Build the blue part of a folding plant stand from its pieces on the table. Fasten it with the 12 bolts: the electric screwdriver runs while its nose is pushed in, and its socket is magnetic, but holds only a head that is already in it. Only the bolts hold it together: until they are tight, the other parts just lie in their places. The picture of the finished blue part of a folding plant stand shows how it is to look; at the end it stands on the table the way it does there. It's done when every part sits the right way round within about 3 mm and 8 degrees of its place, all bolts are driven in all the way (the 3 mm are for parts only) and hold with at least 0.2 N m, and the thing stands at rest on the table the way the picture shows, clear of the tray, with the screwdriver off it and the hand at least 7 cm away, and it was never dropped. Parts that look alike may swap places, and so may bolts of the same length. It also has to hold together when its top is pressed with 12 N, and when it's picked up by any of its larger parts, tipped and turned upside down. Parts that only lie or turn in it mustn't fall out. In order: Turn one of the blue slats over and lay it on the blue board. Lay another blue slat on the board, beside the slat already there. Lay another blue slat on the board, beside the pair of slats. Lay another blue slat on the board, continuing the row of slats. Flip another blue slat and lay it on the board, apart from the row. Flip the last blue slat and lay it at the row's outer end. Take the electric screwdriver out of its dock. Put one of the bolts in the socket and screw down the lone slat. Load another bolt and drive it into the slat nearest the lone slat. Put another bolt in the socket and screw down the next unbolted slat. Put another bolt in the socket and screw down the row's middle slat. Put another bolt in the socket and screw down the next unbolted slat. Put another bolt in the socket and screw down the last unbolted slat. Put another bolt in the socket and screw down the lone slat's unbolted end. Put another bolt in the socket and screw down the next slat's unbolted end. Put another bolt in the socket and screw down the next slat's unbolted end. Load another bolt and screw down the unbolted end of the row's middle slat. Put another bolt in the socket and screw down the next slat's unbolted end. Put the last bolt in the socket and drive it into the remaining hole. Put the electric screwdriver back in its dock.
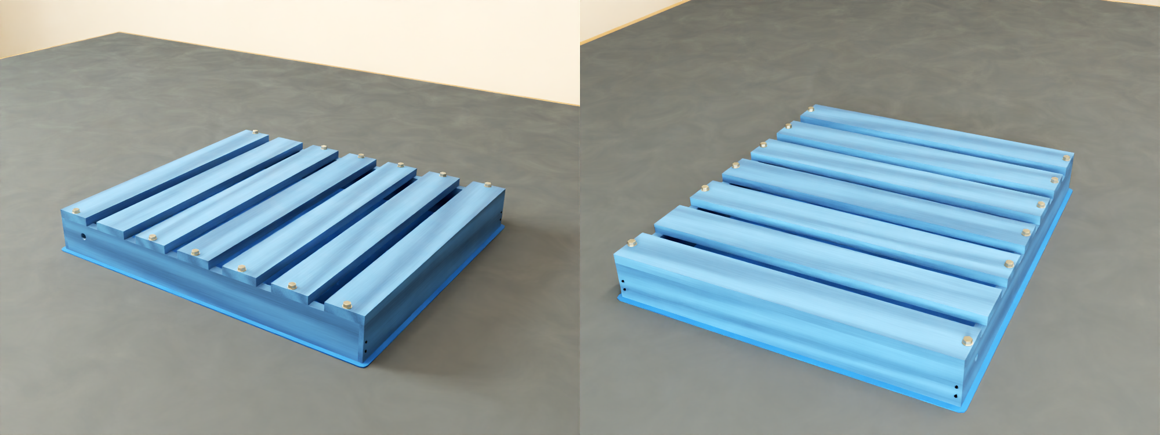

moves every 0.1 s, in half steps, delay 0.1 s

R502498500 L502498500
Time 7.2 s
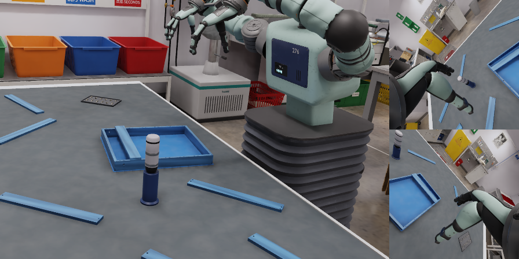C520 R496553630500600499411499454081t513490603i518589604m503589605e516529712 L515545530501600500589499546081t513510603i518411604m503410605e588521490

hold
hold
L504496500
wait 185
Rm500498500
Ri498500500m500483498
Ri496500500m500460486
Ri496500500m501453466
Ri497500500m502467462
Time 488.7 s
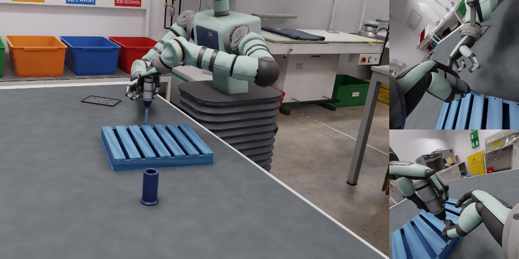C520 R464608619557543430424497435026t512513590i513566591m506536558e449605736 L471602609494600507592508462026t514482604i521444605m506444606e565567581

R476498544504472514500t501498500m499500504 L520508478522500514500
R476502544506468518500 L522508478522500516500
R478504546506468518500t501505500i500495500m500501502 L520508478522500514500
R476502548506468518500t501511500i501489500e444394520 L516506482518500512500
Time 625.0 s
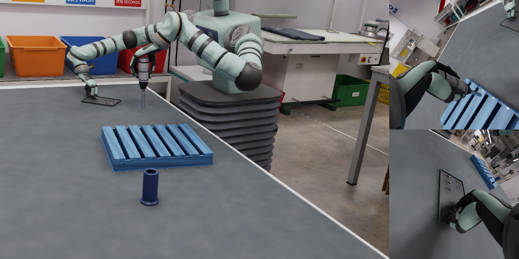C520 R398640707501600500569499428000t515534590i516545591m505537557e430581772 L465584606500600500600500503026t512482604i520445605m505443605e551572581

R502476500500502500500 L502500514492518510500
R506472492500508496500 L504502516492522514500
R512472484500514492500t500502499 L506502518490526516500
R518474476500520488500 L506502520488530516500
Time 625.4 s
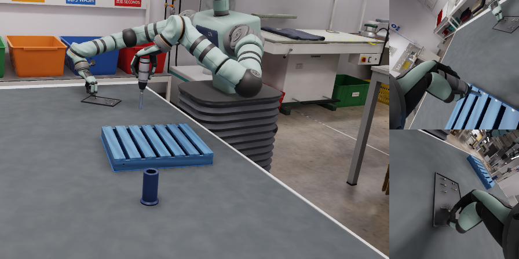C520 R399635705504600500564498424000t515534590i516545591m505537557e430579773 L465585609489599494598510486026t512482604i520445605m505444605e552579583

R524478468500526484500 L504502520488530516500
R526482464502530482500 L504504518490528516500
R526484462502530482500 L504504518490530516500i497514495
R526482462500530482500 L504504518488530518500
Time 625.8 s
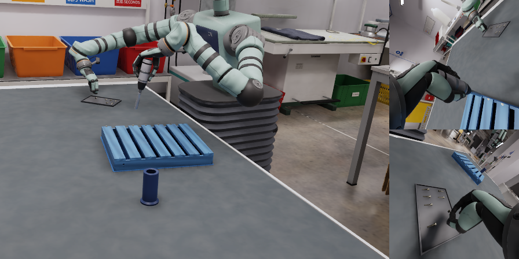C520 R405631697517599500546492411000t515534590i516545591m505537557e430579772 L465586612475596489591519462026t513482604i520445605m505444605e555588586

R526482462500532482500 L504504520488528518500e502546524
R528482464500532482500 L504504520490528516500
R528482464500530482500e498496498 L504504518490530516500m500511496
R526484464500530482500 L504504518488530516500
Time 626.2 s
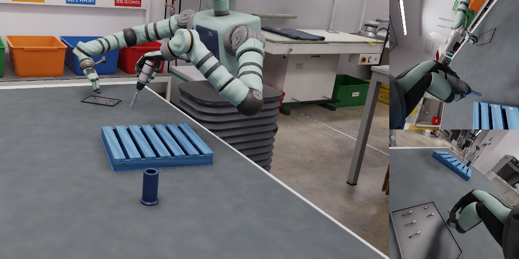C520 R411628688530595495522488403000t515534590i516545591m505537557e430578772 L465588616460591489576526441026t513483604i519445605m505444605e556597591

R526484464500532482500 L504504518488530516500
R528482464500532482500 L506504518490530518500
R528482464500530482500 L506504518490530518500
R526484464502530480500 L504504518488528516500
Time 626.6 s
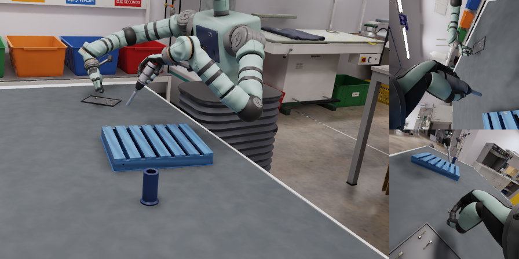C520 R418624678542590486493488401000t515534590i516545591m505537557e429577772 L466590620444583492554529421026t513483604i519445605m505444605e558603596

R526484464502532480500 L502504518488528516500e492526520
R526482464500532482500 L504504516490530516500
R526482466500532484500 L504504516490530516500
R528482466500532484500 L504504516488530518500t501474492
